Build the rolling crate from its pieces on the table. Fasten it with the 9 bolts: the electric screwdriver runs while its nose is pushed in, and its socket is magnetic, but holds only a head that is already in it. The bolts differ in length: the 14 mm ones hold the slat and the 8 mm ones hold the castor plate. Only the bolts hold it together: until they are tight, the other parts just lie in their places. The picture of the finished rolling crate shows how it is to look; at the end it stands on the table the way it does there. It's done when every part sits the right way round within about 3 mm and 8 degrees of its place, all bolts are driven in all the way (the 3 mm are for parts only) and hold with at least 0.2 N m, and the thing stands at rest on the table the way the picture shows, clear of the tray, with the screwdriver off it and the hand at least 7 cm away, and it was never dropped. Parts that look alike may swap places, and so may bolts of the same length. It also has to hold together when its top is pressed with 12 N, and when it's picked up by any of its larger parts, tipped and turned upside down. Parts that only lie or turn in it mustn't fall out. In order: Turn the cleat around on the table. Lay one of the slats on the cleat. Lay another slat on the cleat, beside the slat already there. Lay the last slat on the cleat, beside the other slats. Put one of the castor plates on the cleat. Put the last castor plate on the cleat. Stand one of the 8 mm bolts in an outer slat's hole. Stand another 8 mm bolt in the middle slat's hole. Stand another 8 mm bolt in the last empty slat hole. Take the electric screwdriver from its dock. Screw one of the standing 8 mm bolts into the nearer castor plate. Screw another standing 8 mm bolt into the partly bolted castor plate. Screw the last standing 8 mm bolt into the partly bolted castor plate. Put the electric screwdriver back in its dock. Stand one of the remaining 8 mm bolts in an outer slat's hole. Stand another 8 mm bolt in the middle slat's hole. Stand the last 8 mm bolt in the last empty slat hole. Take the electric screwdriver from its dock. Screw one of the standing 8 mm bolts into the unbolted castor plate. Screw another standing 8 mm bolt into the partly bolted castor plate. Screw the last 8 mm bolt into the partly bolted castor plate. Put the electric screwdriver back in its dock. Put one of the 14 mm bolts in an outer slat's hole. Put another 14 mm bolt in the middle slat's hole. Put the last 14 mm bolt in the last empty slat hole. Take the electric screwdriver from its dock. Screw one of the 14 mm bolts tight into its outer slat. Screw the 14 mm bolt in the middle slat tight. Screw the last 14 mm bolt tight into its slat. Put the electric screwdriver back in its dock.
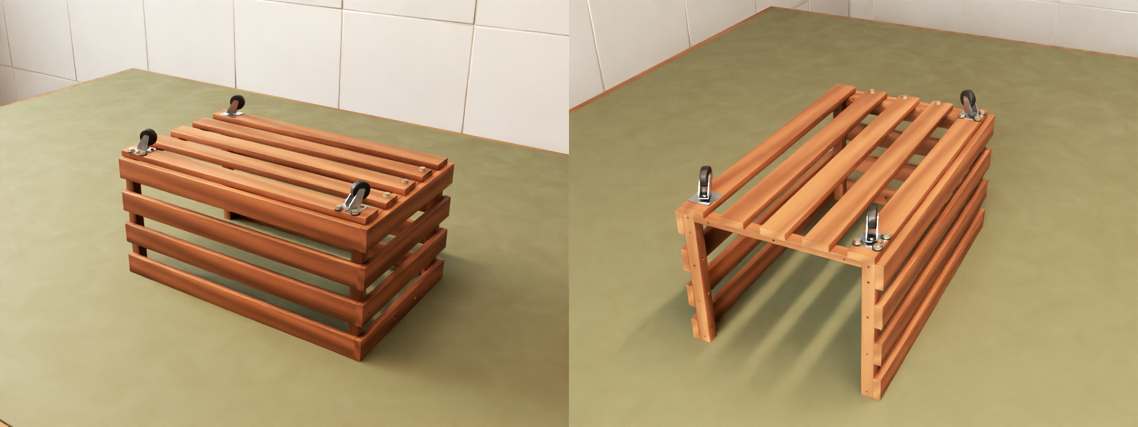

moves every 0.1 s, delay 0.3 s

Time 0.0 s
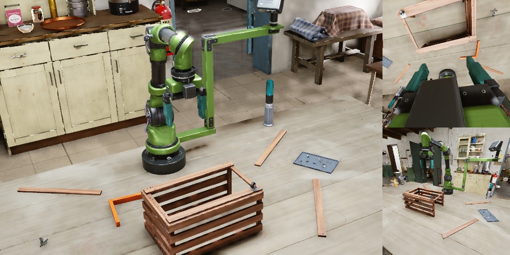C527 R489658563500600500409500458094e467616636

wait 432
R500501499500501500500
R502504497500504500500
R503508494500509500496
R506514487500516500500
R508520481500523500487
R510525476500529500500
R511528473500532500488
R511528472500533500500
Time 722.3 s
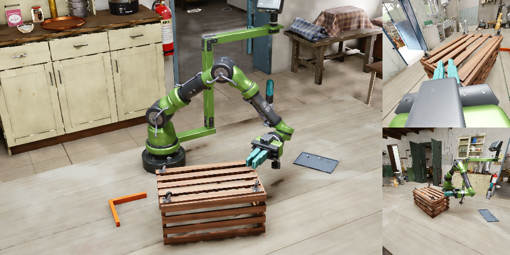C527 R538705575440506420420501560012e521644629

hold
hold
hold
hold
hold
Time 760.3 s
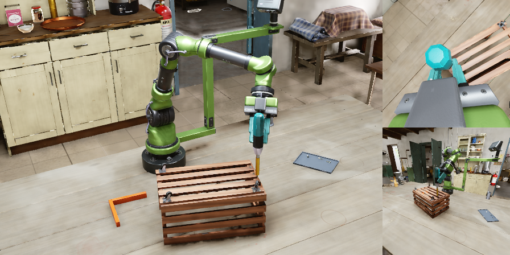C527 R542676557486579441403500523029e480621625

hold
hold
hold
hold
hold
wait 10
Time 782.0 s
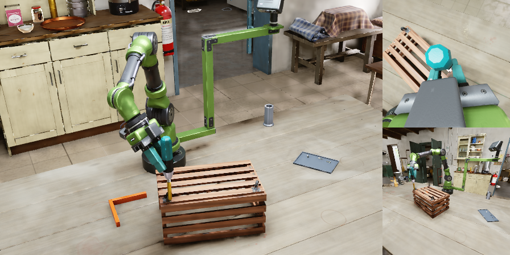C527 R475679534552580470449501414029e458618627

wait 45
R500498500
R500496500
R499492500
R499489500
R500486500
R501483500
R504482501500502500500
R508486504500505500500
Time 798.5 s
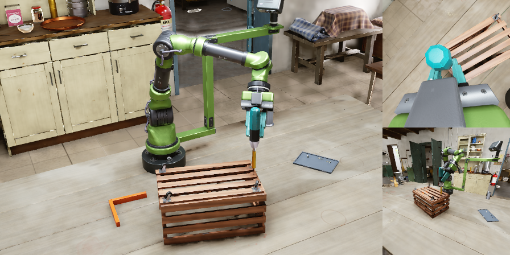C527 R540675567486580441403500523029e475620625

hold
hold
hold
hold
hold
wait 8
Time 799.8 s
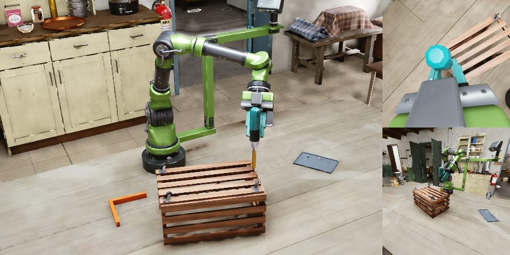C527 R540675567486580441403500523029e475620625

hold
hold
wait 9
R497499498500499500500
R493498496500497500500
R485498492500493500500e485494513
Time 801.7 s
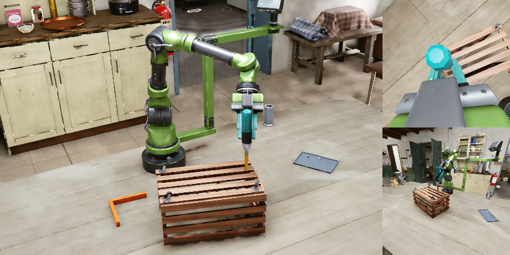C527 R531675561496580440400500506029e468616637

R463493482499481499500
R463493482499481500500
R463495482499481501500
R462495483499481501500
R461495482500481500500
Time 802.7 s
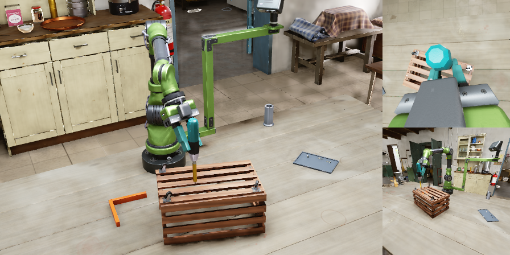C527 R490670541537580452421500439029e465615646

R469507488499484500500
R477510490499488500500
R486512494500493500500
R492512497500497500500
R496509499
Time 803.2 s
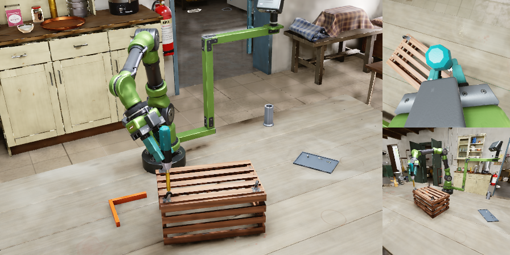C527 R473673534550579465443500418029e458617630

R499506500500499500500
R500503500
hold
hold
hold
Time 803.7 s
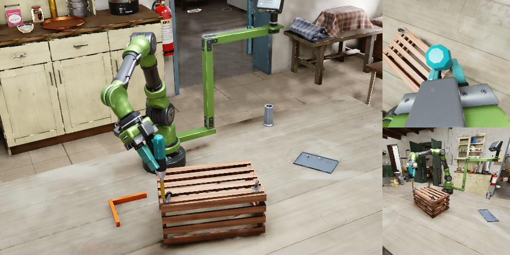C527 R471678533551579467446500416029e456618627

hold
hold
hold
hold
hold
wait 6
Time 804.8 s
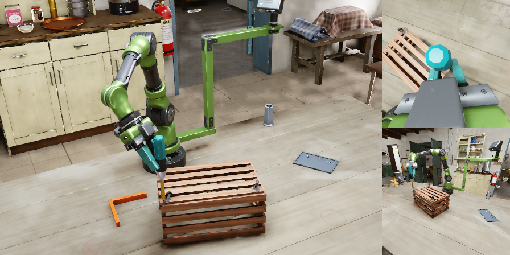C527 R471678533551579467446500416029e456618627

hold
hold
hold
hold
hold
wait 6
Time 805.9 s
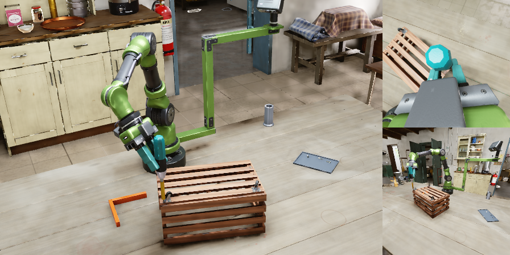C527 R471678533551579467446500416029e456618627

hold
hold
hold
hold
hold
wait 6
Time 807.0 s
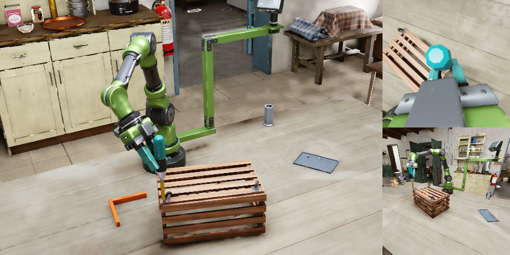C527 R471678533551579467446500416029e456618627

hold
hold
hold
hold
hold
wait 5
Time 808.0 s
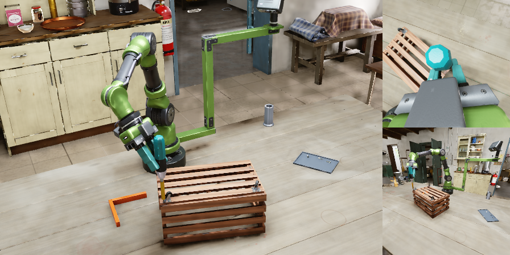C527 R471678533551579467446500416029e456618627

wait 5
R500500501
R501500502
R502501503
hold
R501502501
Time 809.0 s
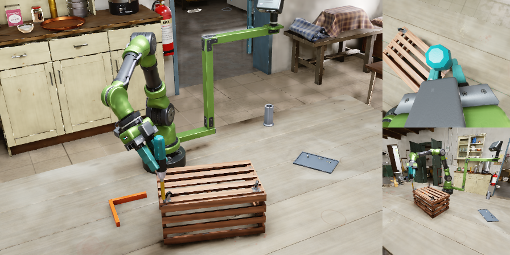C527 R471678533551579467446500416029e456618628

R500502500
R500503499
R500502500
R500501501
R500500501
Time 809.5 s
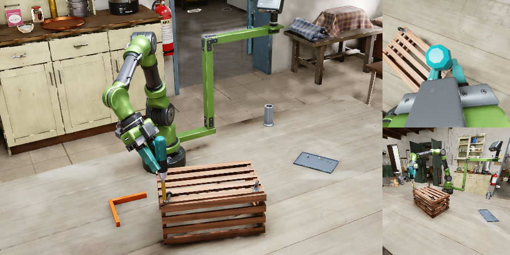C527 R471679534551579467446500416029e457618628

hold
hold
hold
hold
hold
hold
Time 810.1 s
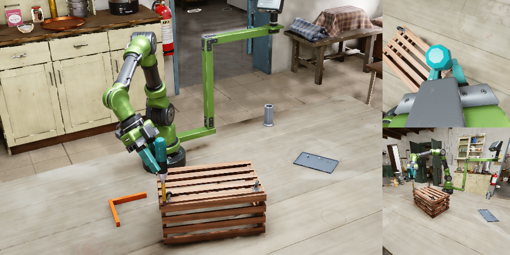C527 R472680534551579467446500416029e457618628

hold
hold
R499500500
hold
R499501500
R499502499
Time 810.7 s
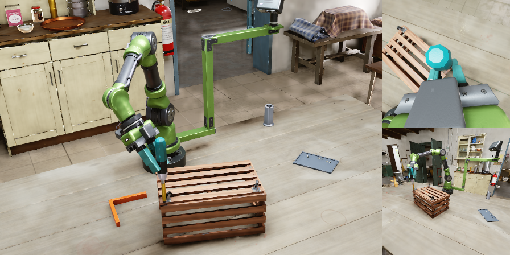C527 R471680534551579467446500416029e457618628

R499503500
R500504500
R500505500
hold
R500504501500500501500
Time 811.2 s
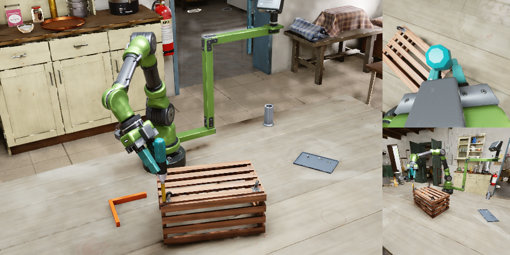C527 R471681534552579467446500416029e456618628

R501504501
hold
R501504500
R501504500501500500500
R500505500
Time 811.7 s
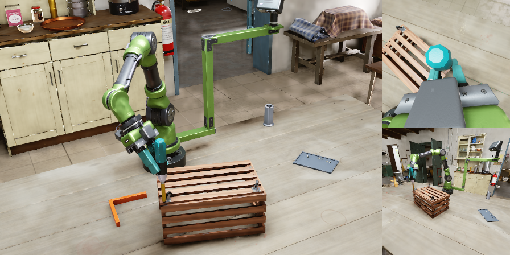C527 R471681534551579467446499416029e457618628

hold
hold
hold
hold
R501505500
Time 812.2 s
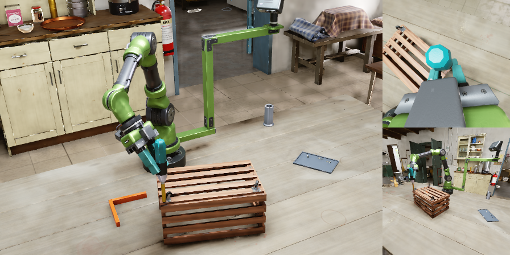C527 R471681534551579467446500416029e456618628

hold
hold
hold
hold
hold
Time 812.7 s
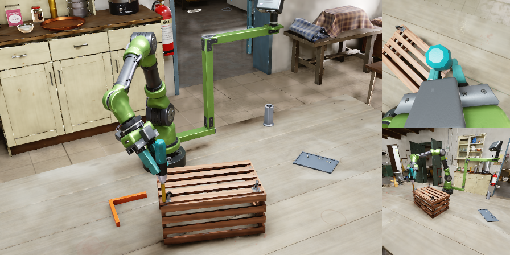C527 R471681534551579467446500416029e456618628

hold
hold
R501505500
hold
hold
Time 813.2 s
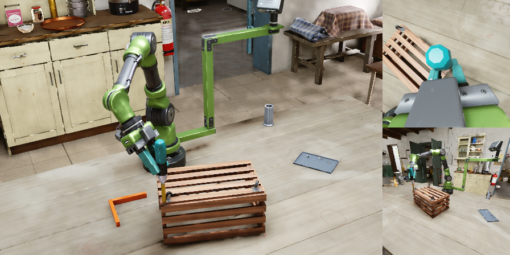C527 R471681534551579467446500416029e456618628

hold
hold
R501505500
hold
hold
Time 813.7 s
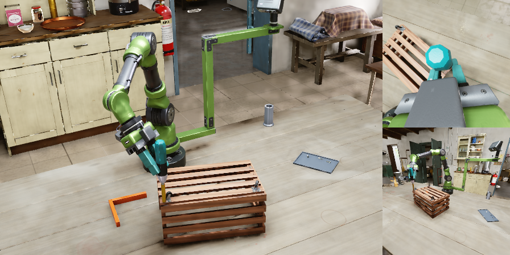C527 R471682534551580467446500416029e456618627

hold
hold
hold
R500504500
hold
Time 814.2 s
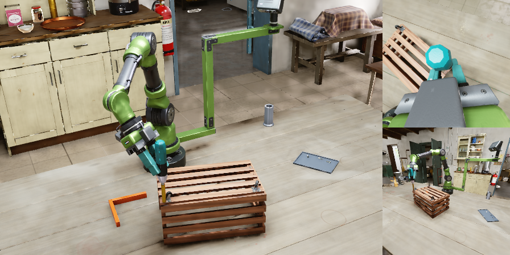C527 R471682534551580467446500416029e456618627

hold
hold
hold
hold
hold
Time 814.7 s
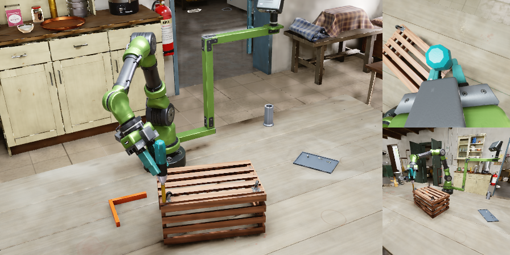C527 R471682534551579467446500416029e456618627

hold
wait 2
R501502500
R501500500500499500500
R500499500500498500500
R500499500500497500500
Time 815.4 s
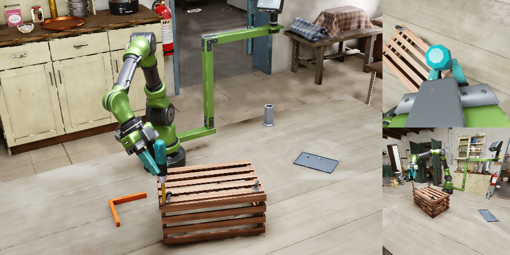C527 R471682534551579467446500416029e456618627

R500499500
R500499500500499500500
R499498500
hold
R499497500
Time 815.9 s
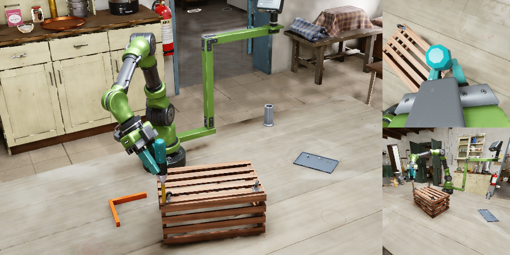C527 R471681534552579469449500414029e456619627

R500496500
hold
R500497500
R500497499
R500497499
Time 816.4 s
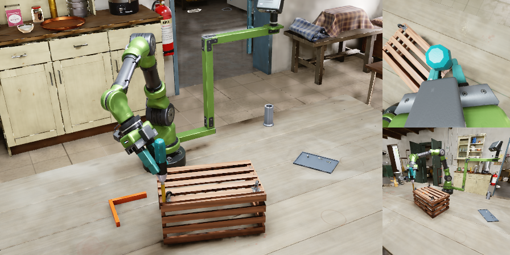C527 R471681534552580470449501414029e456619626

R499496500
R500496500
R500498500
hold
hold
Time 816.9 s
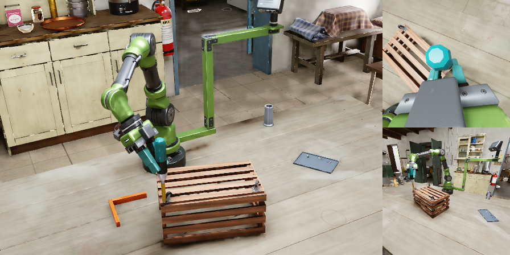C527 R471679534552579469449500414029e456619627

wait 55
R500498500
R500496500
R500493501
R500489501
R500485501
R501482500
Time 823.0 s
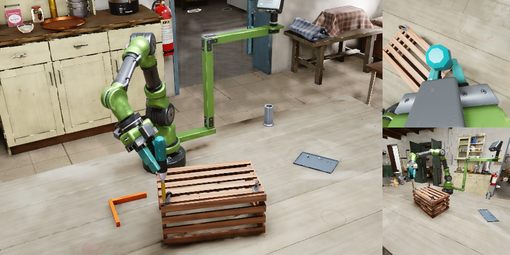C527 R471678534552579469449500414029e456618627

R504483499500502499500
R509486499500505499500
R517490500499509500500
R526495501500513500500
R534499504500516500500
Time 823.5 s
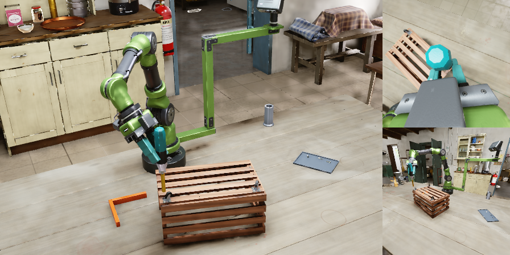C527 R473671534552579468447501415029e457618629

R539501507500518500500
R541502511500519500500
R540502514500519499500
R539501516500518499500
R538501517500518499500
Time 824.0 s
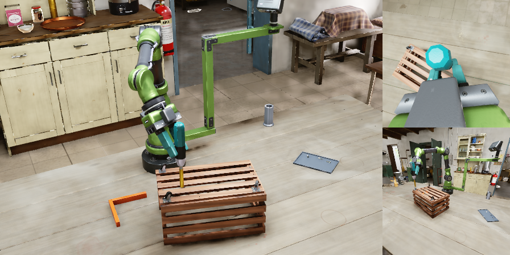C527 R489670536540580455425500433029e464615641

R537502518500517499500
R535503519500516499500
R533502521501516499500
R531501524501516500500
R530501525500516500500
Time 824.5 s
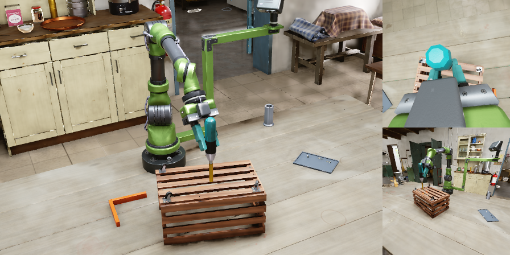C527 R510671545523579444408499461029e466615649

R529503526500517499500
R529504528500518499500
R529504531500518500500
R526503532500518500500
R522501529499516499500e510504475
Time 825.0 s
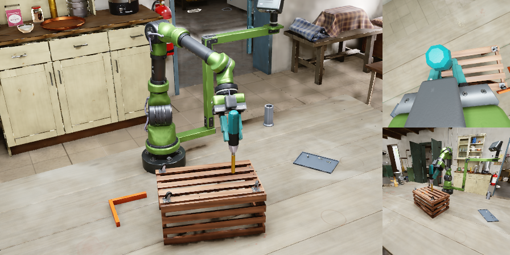C527 R526673559505580440400500491029e468615646

R516500523499512499500
R509500516500509500500
R505500510
R501500503500502500500
R500500500
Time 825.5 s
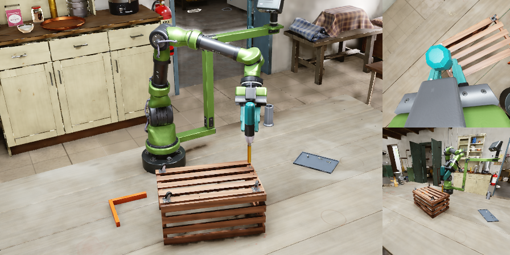C527 R538674574488579440402501520029e473617635

hold
hold
hold
hold
hold
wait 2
